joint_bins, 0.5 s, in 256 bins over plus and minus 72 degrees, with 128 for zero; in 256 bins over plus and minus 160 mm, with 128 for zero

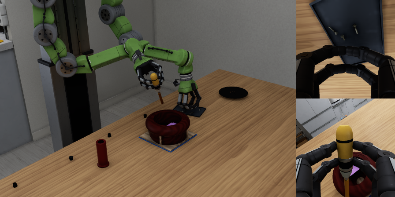R joints -57 -5 16 93 -37 -100 -146, 499 22 247, 89 -33 -33, -44 -83 -34, 22, tips 18 -20 145, 18 18 145, -18 19 145, -18 -19 145. L joints 9 -11 39 61 31 -94 -78, 507 256 28, 19 -2 -98, 10 99 0, 0, tips 18 5 130, 18 -5 130, -18 -5 129, -18 5 130. Torso joints 787. Base. Camera 1526 -1045 883, -64 64 -43, 72 69 -4

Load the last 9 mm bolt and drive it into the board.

126 126 131 132 158 110 158 14 128 128 128 128 128 128 128 128 128 128 128 127 128 128 128 128 128 128 128 0 128 128 128 128 128 128 128 128 128 128 128 128 128 128 128 128
